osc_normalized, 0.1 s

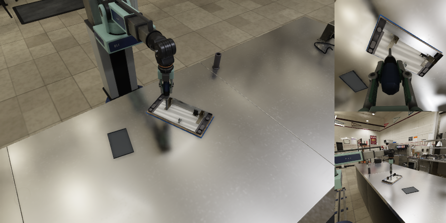R 687 -45 919, 0 1 -100, 55 83 1, 30. Base. Camera 1359 -471 1647, -56 36 -74, 55 84 -1

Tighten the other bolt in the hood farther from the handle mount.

[0.000, 0.000, 0.000, 0.000, 0.000, 0.000, 0.99, 0.000, 0.000, 0.000]
